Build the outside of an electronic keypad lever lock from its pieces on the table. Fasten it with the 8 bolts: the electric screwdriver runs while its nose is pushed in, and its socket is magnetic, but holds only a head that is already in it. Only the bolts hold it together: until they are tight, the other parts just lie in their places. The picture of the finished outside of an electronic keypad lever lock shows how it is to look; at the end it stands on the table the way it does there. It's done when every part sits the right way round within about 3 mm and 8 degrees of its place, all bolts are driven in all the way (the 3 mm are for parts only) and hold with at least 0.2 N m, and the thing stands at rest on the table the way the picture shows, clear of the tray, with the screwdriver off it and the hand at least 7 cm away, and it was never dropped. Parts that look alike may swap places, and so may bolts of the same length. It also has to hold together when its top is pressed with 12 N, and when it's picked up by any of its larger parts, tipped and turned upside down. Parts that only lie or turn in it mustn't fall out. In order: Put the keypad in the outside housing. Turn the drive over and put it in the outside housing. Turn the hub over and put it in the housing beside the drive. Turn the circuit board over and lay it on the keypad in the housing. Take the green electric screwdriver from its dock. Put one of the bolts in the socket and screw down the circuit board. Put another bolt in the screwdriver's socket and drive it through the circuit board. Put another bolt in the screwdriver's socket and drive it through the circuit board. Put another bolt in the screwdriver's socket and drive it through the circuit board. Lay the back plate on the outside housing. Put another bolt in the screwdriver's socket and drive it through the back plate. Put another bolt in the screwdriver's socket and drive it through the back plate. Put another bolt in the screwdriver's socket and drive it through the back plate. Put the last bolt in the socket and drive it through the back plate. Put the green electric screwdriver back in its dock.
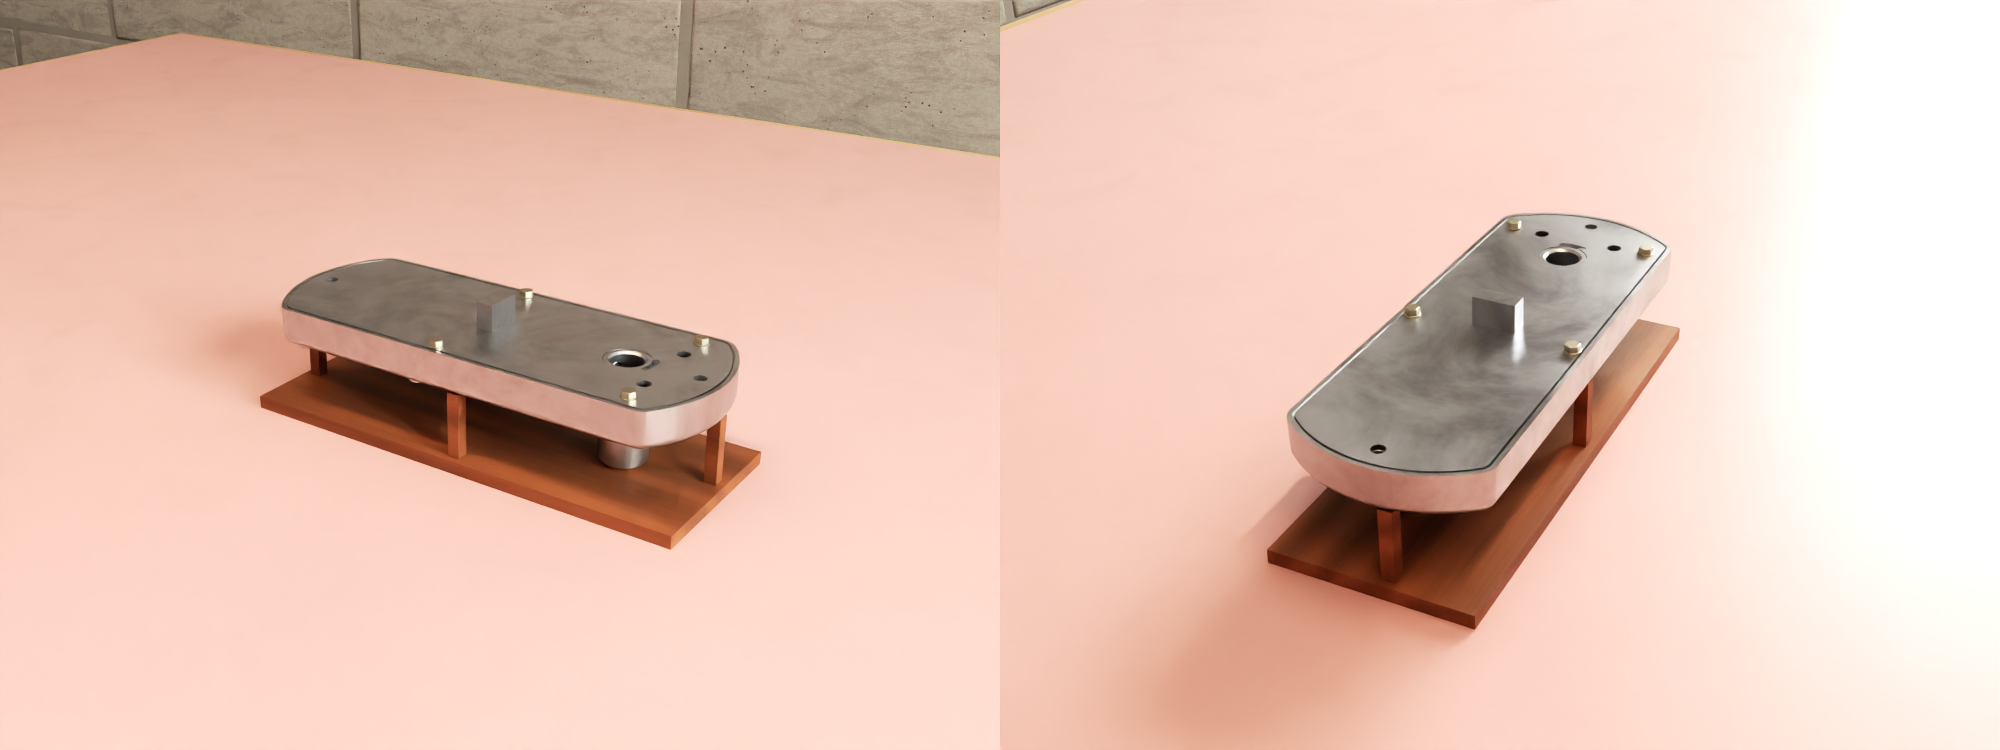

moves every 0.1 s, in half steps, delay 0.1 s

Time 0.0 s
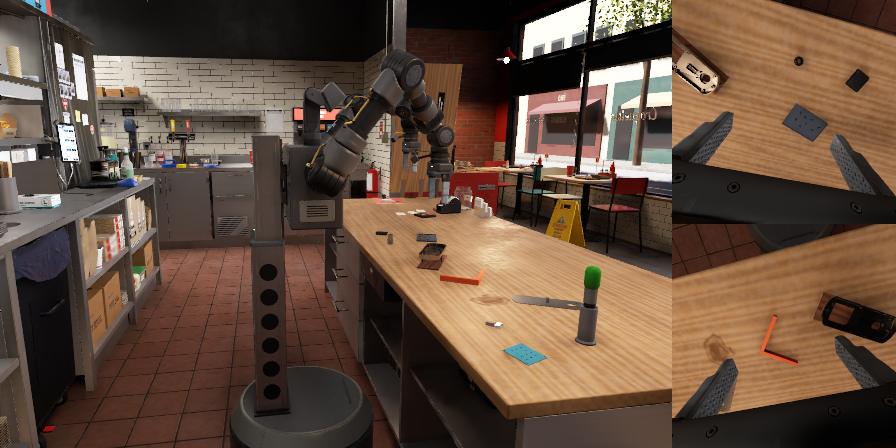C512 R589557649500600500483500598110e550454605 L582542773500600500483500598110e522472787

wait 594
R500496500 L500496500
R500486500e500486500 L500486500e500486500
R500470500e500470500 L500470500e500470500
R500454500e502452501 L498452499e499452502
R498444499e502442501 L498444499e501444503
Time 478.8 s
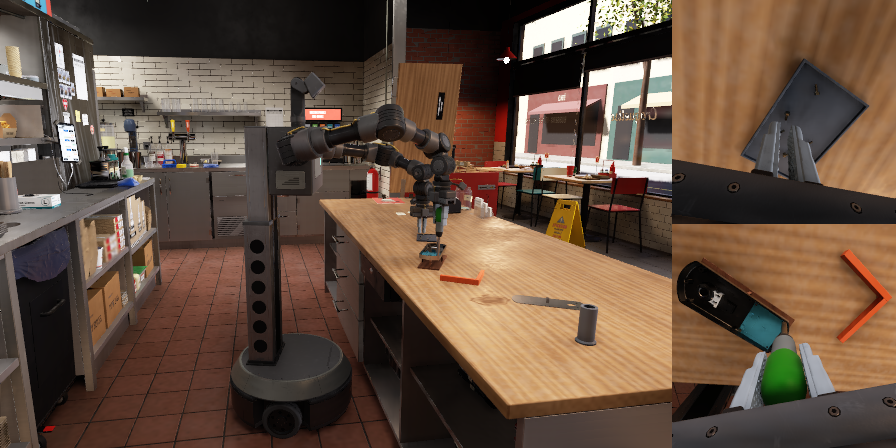C512 R598584677498600499546500411035e547491653 L604620807501600500599499517010e560527841

hold
hold
hold
hold
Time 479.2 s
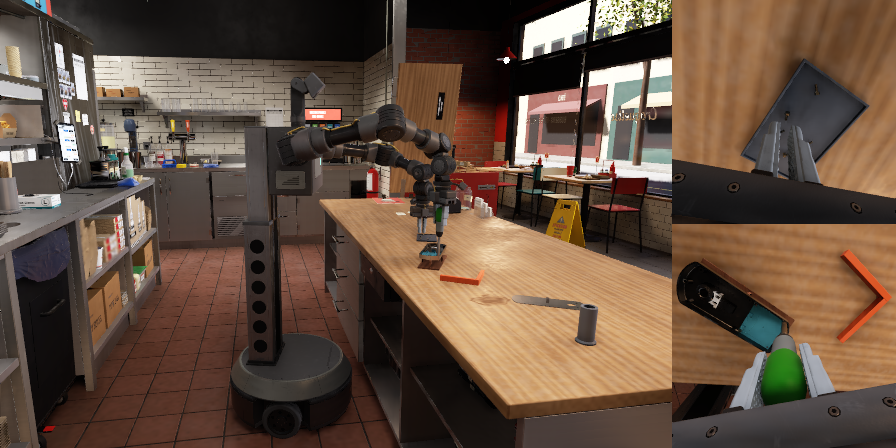C512 R598584677498600499546500411035e547491654 L604620807501600500599499517010e560527841

hold
hold
hold
hold
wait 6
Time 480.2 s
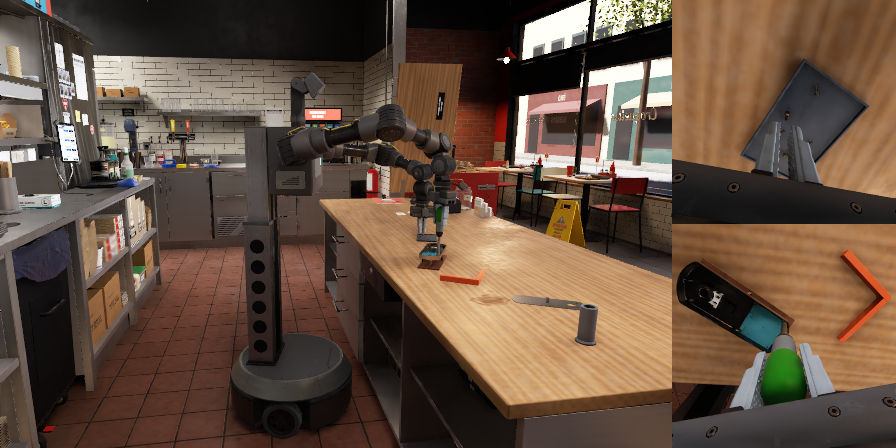C512 R598584677498600499546500411035e547491654 L604620807501600500598499517010e560527841

hold
hold
hold
hold
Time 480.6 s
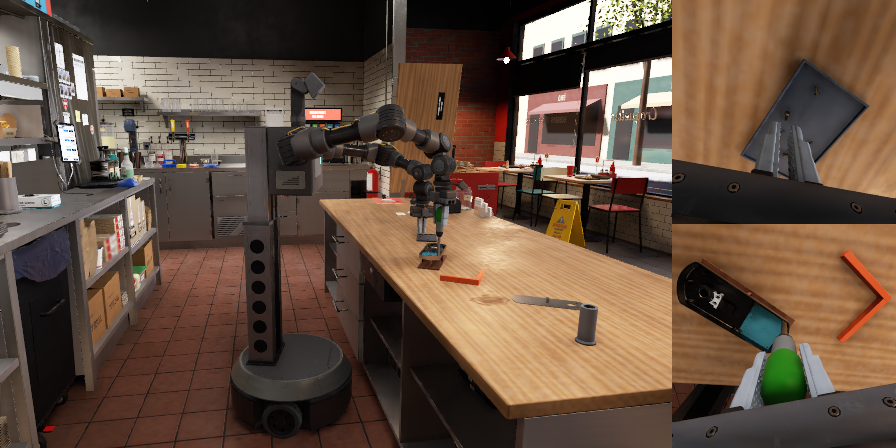C512 R598584678498600499546500411035e547491654 L604620807501600500598499517010e560527841

hold
hold
hold
hold
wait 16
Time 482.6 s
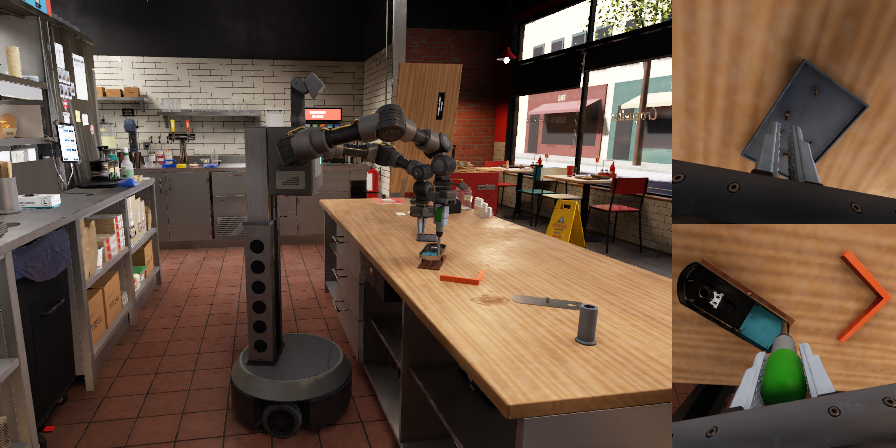C512 R598584678498600499546500411035e547491654 L604620807501600500598499517010e560527841

hold
hold
hold
hold
hold
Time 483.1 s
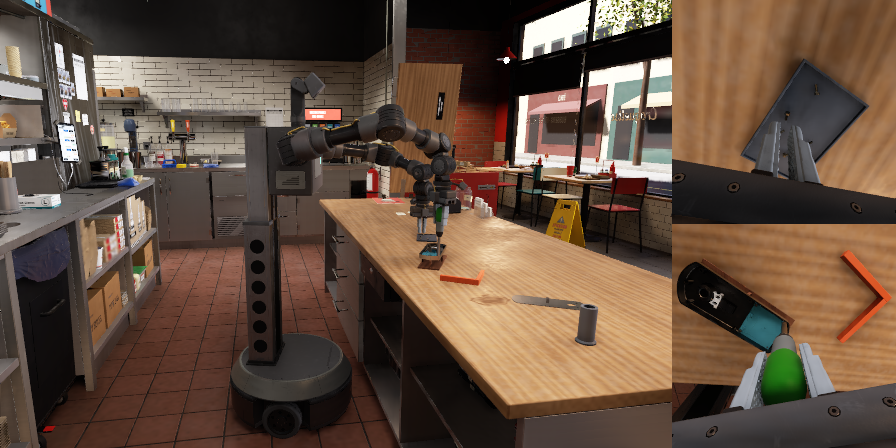C512 R598584677498600499546500411035e547491654 L604620807501600500598499517010e560527841

hold
hold
hold
hold
hold
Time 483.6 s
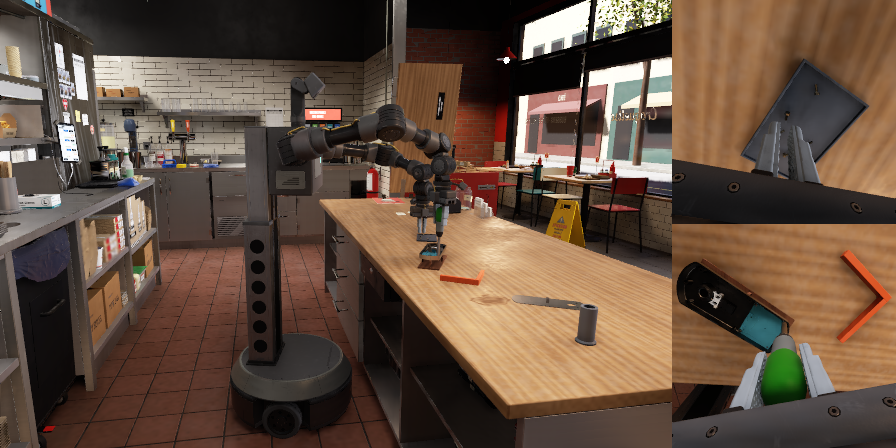C512 R598584677498600499546500411035e547491654 L604620807501600500598499517010e560527841

hold
hold
hold
hold
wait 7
